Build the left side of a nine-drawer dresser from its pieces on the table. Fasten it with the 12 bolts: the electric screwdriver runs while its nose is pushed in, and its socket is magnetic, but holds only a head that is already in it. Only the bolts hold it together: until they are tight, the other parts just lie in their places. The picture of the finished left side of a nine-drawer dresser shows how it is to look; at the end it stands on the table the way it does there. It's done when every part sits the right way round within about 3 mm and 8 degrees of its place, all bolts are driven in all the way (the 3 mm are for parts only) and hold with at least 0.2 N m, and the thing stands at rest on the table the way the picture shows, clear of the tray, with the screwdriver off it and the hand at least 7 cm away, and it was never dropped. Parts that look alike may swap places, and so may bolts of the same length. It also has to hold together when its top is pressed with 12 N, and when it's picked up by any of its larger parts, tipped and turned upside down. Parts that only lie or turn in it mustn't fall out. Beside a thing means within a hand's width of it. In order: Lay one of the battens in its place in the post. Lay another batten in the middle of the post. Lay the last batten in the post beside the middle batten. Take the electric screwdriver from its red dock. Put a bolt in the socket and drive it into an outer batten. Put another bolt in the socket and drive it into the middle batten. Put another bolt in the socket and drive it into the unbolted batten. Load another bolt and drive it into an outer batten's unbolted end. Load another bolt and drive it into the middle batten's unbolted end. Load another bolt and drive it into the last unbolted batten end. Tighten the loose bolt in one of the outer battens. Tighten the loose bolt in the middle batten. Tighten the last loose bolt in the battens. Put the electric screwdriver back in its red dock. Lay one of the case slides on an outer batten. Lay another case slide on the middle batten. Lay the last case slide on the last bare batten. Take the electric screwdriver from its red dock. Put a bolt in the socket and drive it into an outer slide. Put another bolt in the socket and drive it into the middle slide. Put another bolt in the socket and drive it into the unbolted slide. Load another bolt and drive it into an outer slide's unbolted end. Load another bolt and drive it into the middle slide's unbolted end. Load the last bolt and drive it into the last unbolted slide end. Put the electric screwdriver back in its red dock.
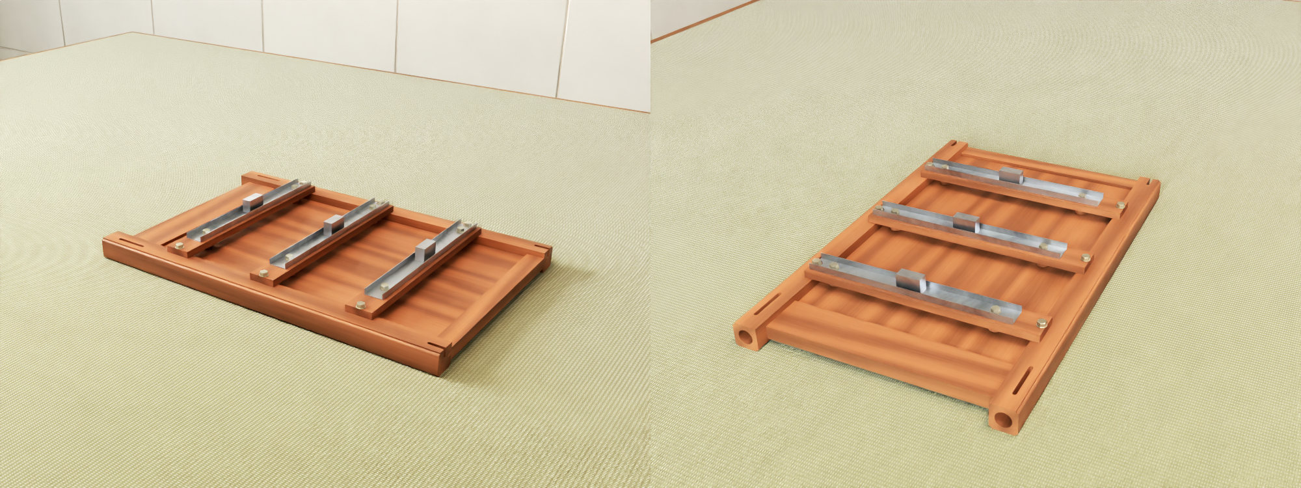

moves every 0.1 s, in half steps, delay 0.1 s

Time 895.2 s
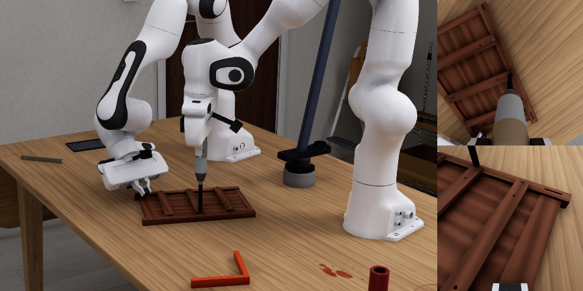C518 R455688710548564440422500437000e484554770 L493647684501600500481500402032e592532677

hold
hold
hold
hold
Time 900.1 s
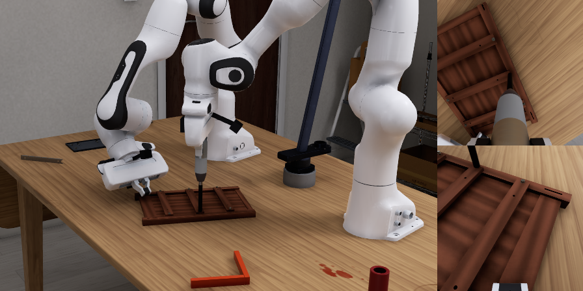C518 R455688710548564440422500437000e484554770 L493648684501600500481500402032e592532677

hold
hold
hold
hold
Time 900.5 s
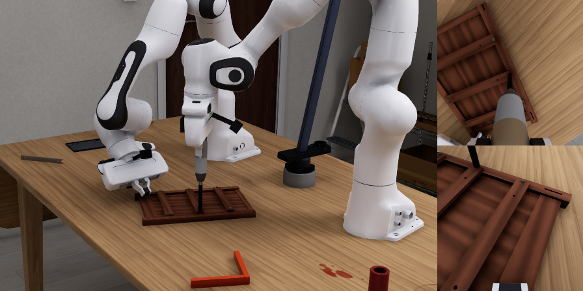C518 R455688710548564440422500437000e484554770 L493648684501600500481500402032e592532677

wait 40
R500502500
R500504500
R500508500
R500508500 L501506498
R502506501
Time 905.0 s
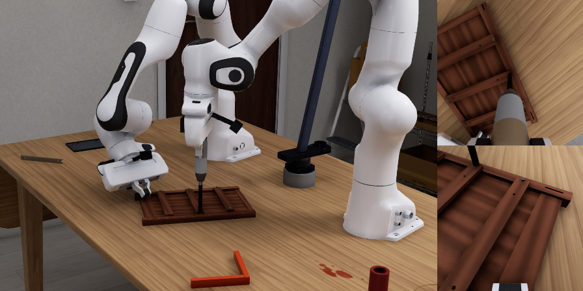C518 R455689710548564440422500437000e484555769 L493647684501600500481500402032e592532677

R501504498 L502504501
R501504498 L502504501
hold
R500502500 L500504500
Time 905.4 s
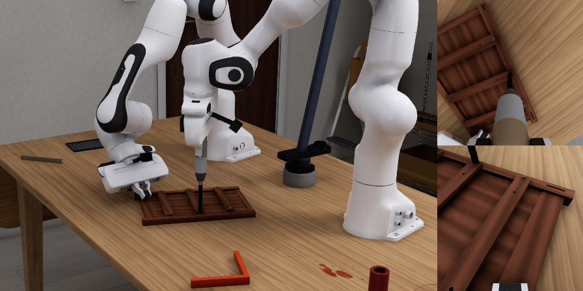C518 R455690709548564440422500437000e484555769 L493647684501600500481500402032e592532677

hold
R500502500 L502502501
R500502500
R500504500 L500502500
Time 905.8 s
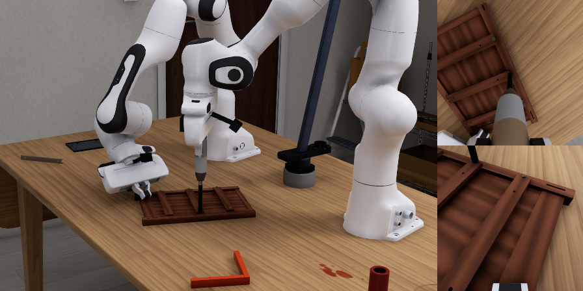C518 R455690709548564440422500437000e484556768 L493647684501600500481500402032e592532677

R499506502
R499508502 L500500500
R501510502
R502512501
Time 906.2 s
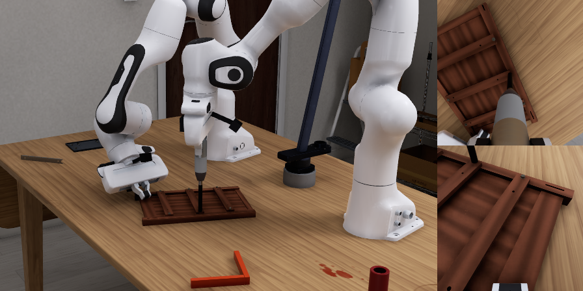C518 R455690709548564440422499437000e483556768 L493647684501600500481500402032e592532677

R502514501 L500498500
L500496500
R503516503 L500492500
L500486500
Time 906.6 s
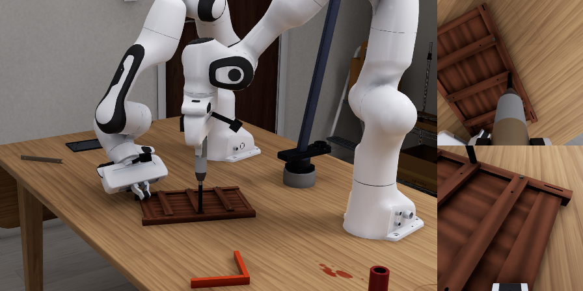C518 R454690709548563440422499437000e483556768 L493647684501600500481500402032e592532677

L500480500
L500476500
R505514506 L498474499
R505512506 L498476499
